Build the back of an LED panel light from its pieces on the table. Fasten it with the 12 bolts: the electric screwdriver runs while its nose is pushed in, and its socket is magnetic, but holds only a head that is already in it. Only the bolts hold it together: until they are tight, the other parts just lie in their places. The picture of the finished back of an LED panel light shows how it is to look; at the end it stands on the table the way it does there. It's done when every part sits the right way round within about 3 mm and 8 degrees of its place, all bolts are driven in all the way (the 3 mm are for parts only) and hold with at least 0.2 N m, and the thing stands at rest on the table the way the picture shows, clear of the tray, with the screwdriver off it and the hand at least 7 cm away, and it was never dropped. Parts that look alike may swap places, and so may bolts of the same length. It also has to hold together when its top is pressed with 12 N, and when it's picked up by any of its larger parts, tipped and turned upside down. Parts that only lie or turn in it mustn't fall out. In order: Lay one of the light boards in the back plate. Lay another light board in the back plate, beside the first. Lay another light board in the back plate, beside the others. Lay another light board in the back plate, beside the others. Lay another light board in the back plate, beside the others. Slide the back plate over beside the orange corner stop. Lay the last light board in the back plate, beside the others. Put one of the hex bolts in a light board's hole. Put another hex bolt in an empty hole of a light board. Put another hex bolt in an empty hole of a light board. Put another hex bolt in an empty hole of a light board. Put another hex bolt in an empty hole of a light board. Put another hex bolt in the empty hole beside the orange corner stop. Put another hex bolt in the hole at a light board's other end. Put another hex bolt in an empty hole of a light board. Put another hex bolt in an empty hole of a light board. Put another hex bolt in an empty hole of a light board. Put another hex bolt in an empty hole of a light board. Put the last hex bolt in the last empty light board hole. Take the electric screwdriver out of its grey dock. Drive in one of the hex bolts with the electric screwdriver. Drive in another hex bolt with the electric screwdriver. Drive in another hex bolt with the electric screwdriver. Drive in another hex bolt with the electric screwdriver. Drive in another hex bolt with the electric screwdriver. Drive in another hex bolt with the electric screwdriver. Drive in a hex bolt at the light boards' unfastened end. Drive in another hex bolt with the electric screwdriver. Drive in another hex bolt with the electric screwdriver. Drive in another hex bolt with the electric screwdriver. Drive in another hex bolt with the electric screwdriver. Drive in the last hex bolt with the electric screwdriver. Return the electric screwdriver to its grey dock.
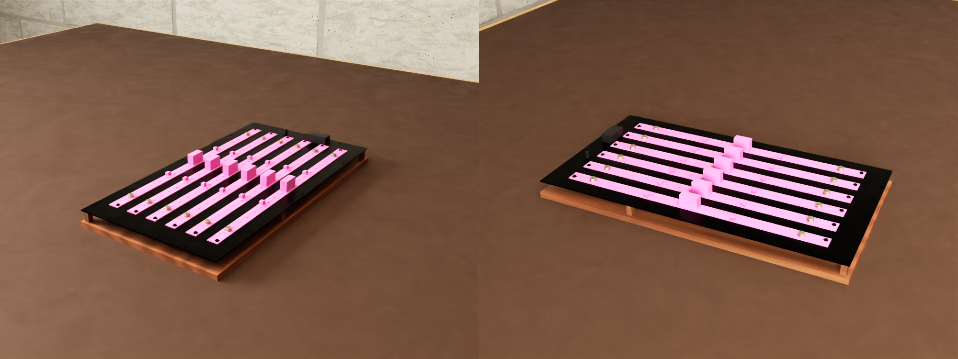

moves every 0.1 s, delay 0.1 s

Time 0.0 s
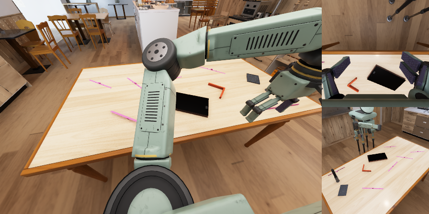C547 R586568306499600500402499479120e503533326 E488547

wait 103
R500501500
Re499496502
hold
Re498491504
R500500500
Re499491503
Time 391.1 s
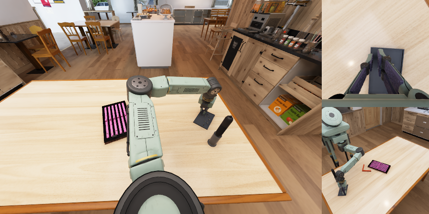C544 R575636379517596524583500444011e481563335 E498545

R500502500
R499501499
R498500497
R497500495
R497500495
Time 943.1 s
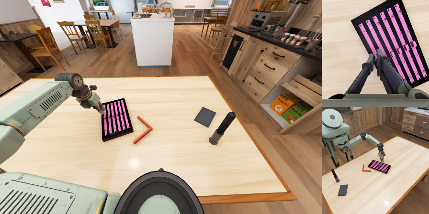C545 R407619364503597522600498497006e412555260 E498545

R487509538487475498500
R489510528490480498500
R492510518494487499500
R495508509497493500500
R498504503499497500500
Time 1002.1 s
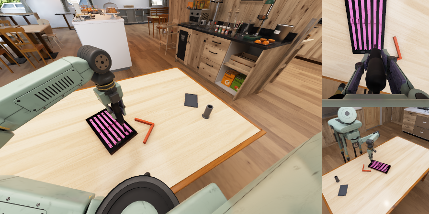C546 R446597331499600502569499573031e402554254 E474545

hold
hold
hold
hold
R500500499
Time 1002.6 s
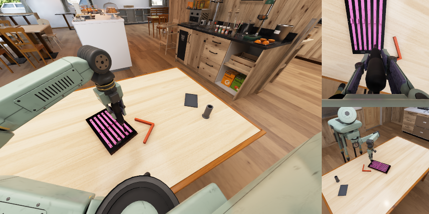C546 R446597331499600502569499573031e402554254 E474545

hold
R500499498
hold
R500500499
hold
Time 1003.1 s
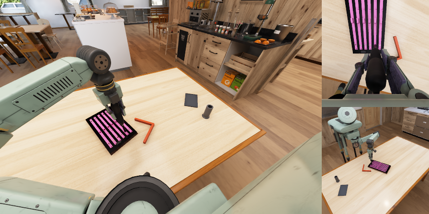C546 R446597331500600501569499573031e402554253 E474545

R501499499
hold
R501499499
R500499499
R500499499499500499500
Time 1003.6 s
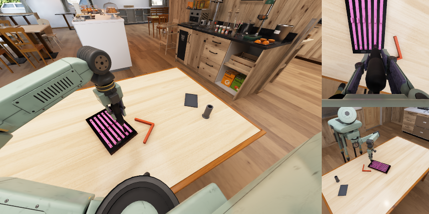C546 R446597330499600502569499573031e402554253 E474545

hold
hold
hold
R500499500
hold
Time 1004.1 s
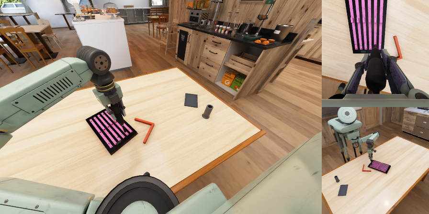C546 R446597330499600502569499573031e402554253 E474545

hold
R500500500
hold
hold
hold
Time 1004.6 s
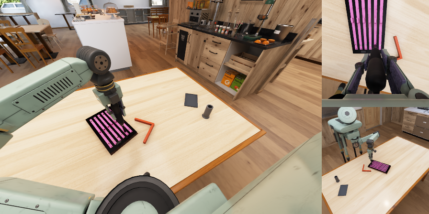C546 R446597331500600501569499573031e402554253 E474545

hold
hold
hold
hold
hold
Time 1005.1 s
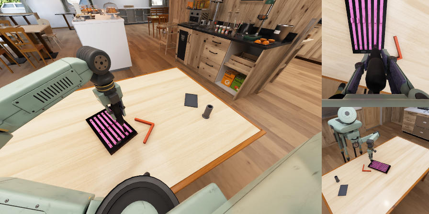C546 R446597331500600501569499573031e402554253 E474545

hold
hold
hold
hold
R500501500
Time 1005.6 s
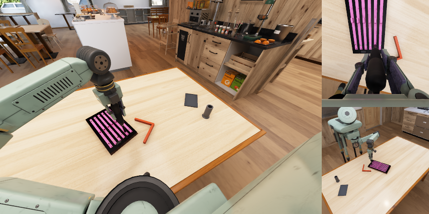C546 R446597330500600501569499573031e402554253 E474545

R500502500
R500504500
R501506500
R501507499
R500506499
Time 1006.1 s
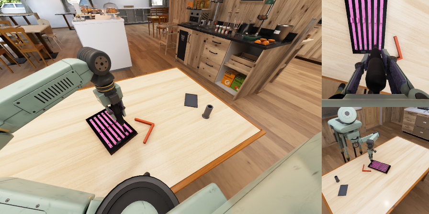C546 R446598331499600501569499573031e402554253 E474545

hold
R500506500
hold
hold
hold
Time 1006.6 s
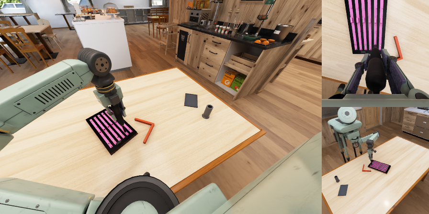C546 R446599331499600502569499573031e402555253 E474545

R499506499
hold
R500506500
hold
hold
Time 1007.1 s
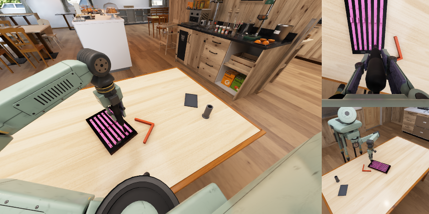C546 R446599331499600502569499573031e402555253 E474545

R499506500
hold
R500506500
hold
hold
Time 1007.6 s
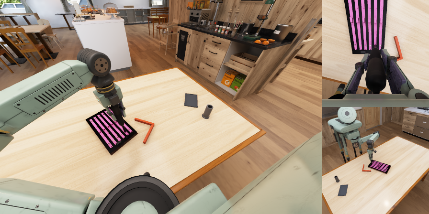C546 R446599331500600502569499573031e402555253 E474545

R500506499
hold
R500506500
hold
hold
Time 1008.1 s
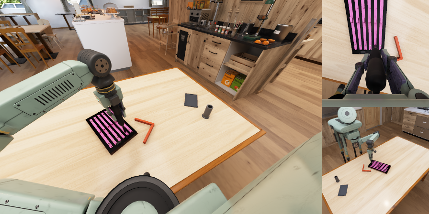C546 R446599331500600502569499573031e402555253 E474545

hold
hold
hold
hold
hold
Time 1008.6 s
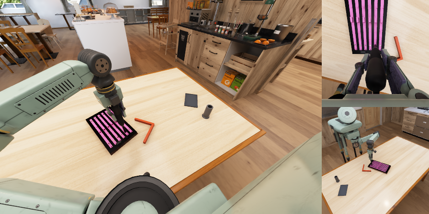C546 R446599331500600502568499573031e402555253 E474545

hold
hold
hold
hold
hold
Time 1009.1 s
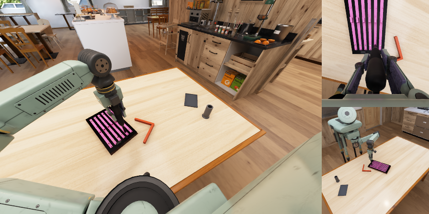C546 R446599331500600502569499573031e402555253 E474545

hold
hold
R500504499
R500502499
R499500499500500499500
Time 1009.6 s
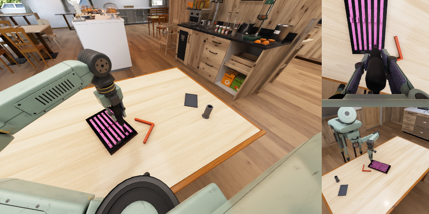C546 R446599330500600502569499573031e402555253 E474545

R497499496501500497500
R492501491505500493500e493521476
R487502486510500489500
R484504483512500487500
R483507483512500486500
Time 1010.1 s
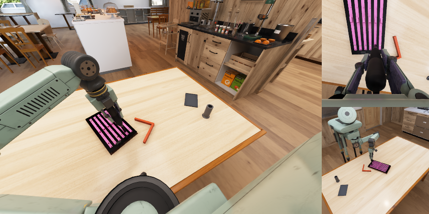C546 R441598326511598514568483572031e398567237 E474545

R483508483512500486500
R485506485511500488500
R490502489507500493500
R497497494501500498500
R506491501493500505500
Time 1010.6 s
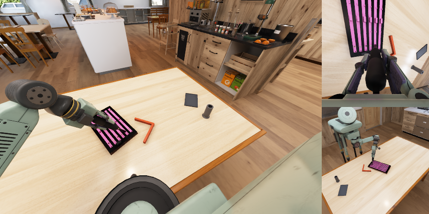C546 R435601319529590531562457566031e400583220 E474545

R512488508487500512500
R517489512483500516500
R518491512483500517500
R515494509487500514500
R512496506492500509500
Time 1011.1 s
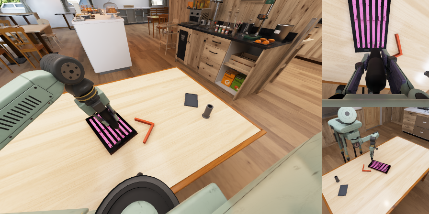C546 R442596323506600506568492573031e401556243 E474545

R506498503497500504500
hold
hold
hold
hold
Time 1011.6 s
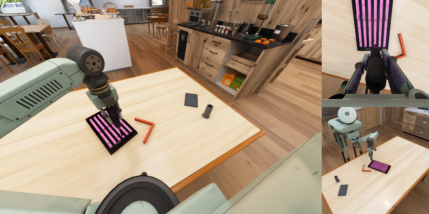C546 R444595324500600501568499573031e402553246 E474545

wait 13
R499499501
R498499502499500500500
R496500503
R495501504
R495501504
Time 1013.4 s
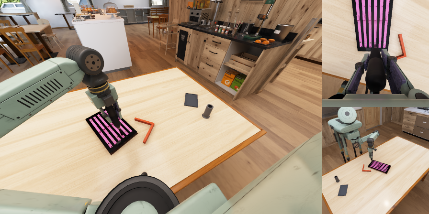C546 R443596325500600500568500573031e402553247 E474545

R497500503
R498499502
hold
hold
hold
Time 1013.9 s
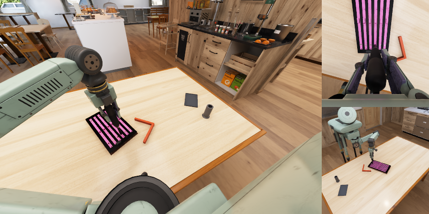C546 R441596326500600501568500573031e402554247 E474545

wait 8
R500500500
hold
R500501500
hold
R500501499
hold
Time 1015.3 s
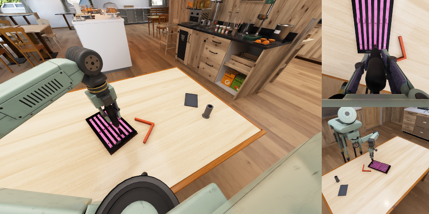C546 R441596326500600501568500573031e402554247 E474545

hold
R500501500
hold
hold
hold
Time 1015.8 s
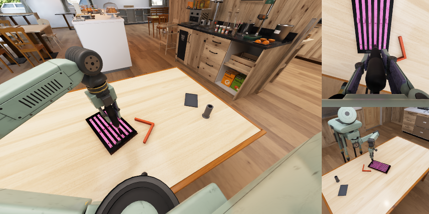C546 R441596326500600501568499573031e402554247 E474545

hold
hold
hold
hold
hold
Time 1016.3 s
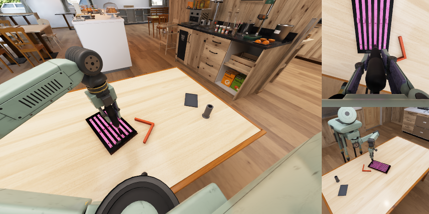C546 R441596326500600501568499573031e402554247 E474545

R500501499
hold
R501501499
R501501499
R501500499
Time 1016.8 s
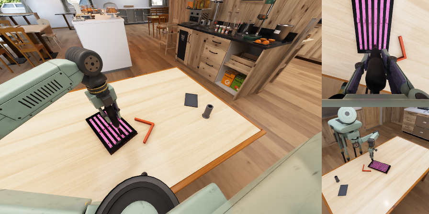C546 R442597326500600501568499573031e402554247 E474545

R501500500
R501500501
R500500501
R499500501
hold
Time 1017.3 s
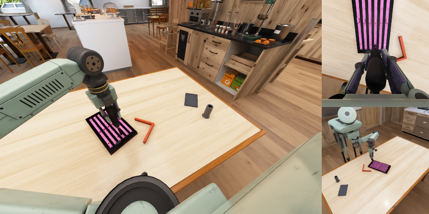C546 R442597326499600501568500573031e402554247 E474545

R499500500
hold
R500500499
hold
R501500500
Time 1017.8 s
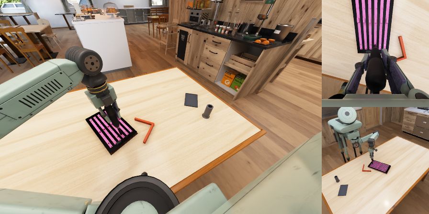C546 R441597326500600501568499573031e402554247 E474545

hold
R500500500500500500500
hold
hold
hold
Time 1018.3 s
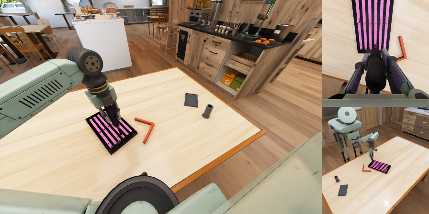C546 R442597326500600501568499573031e402554247 E474545

hold
hold
hold
hold
hold
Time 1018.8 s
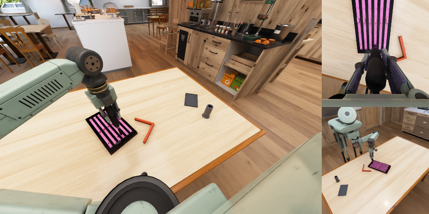C546 R442597326500600501568500573031e402554247 E474545

hold
R500501500
R500502500
R500503500
R500503499e498505501
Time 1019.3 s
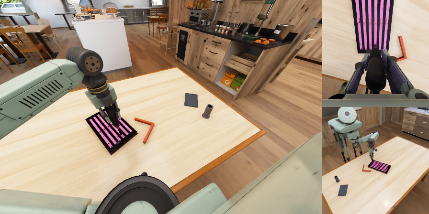C546 R442597326500600501568499573031e402554247 E474545

hold
hold
hold
hold
hold
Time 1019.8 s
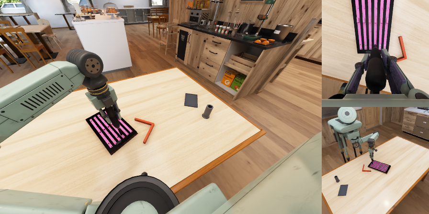C546 R441598326500600501568499573031e401556247 E474545

hold
hold
hold
hold
hold
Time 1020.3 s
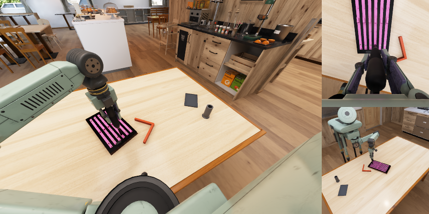C546 R441598326500600501568499573031e401556247 E474545

hold
R500503500
R500504500
R500504500
R500504500
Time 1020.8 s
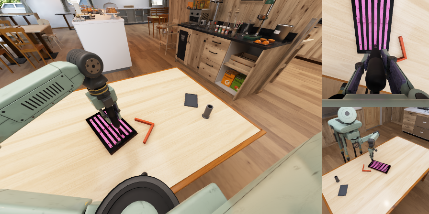C546 R441598326500600501568499573031e401556247 E474545

hold
R499504500
hold
R500504500
hold
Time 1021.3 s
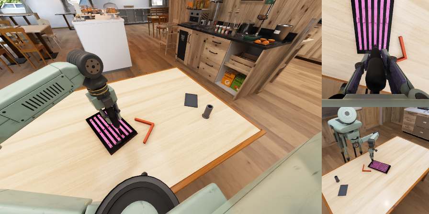C546 R441598326500600501568499573031e401556247 E474545

hold
hold
R500504500
hold
R500505500
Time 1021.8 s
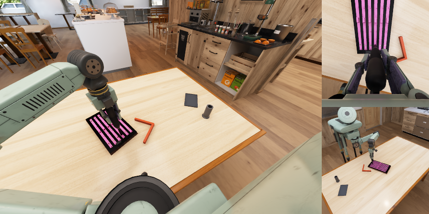C546 R441599326500600501568499573031e401556247 E474545

hold
R500504499
hold
R500504500
hold
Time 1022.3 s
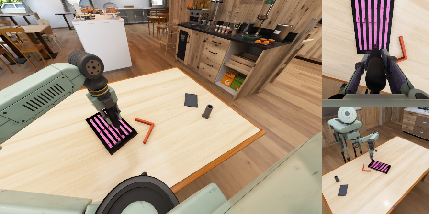C546 R441599326500600502568499573031e401556247 E474545

R500505500
hold
hold
R500504501
hold
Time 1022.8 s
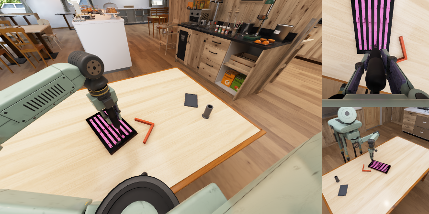C546 R441599326500600501567499574031e401556247 E474545

hold
hold
hold
hold
hold
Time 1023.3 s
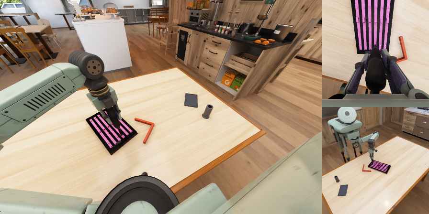C546 R441599326500600501568500573031e401556248 E474545

hold
hold
hold
hold
hold
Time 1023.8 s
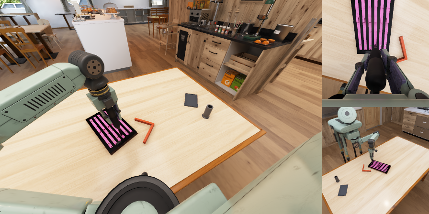C546 R441599326500600501568500573031e401556248 E474545

hold
hold
hold
hold
hold
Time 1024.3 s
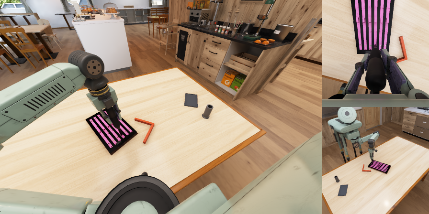C546 R441599326500600501568500573031e401556248 E474545

hold
hold
hold
hold
hold
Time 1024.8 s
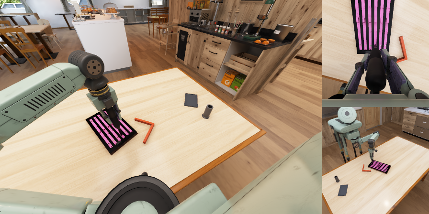C546 R441599326500600501568500573031e401556248 E474545

hold
hold
hold
hold
hold
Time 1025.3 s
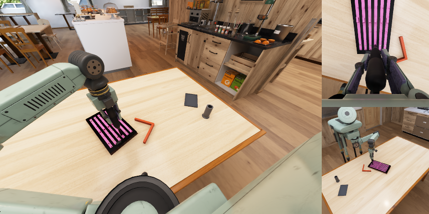C546 R441599326500600501568500573031e401556248 E474545

hold
hold
hold
hold
hold
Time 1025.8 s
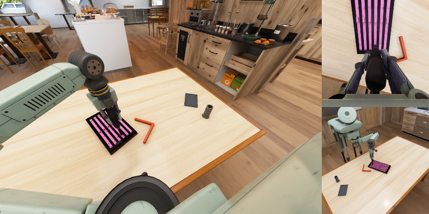C546 R441599326500600501568500573031e401556248 E474545

hold
hold
hold
hold
hold
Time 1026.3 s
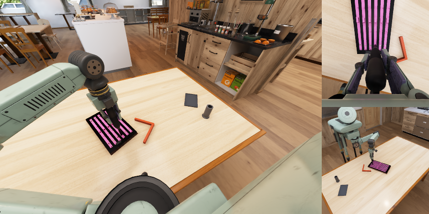C546 R441599326500600501568500573031e401556248 E474545

hold
hold
hold
hold
R501503500
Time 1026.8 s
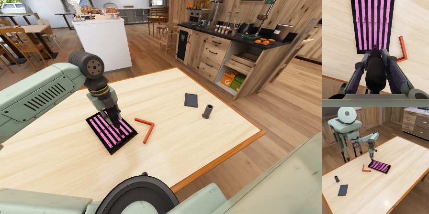C546 R441599326500600501568500573031e401556248 E474545

R500501500
R499499498502500499500
R495499495504500496500
R491501489508500492500
R487503484512500489500
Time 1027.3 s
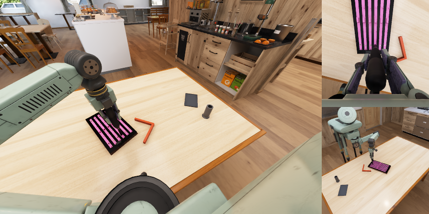C546 R440598325503600505568494573031e400560240 E474545

R484505481514500487500
R483507481514500487500
R484508482513501488500
R487506485511501490500
R492501491505500495500
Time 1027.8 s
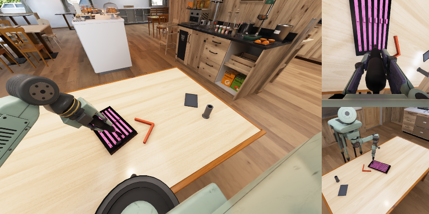C546 R432601315526592530563460567031e402585215 E474545

R498495497498500501500
R505489503492500507500
R512487508487500512500
R518489512483500515500
R519492513483500515500
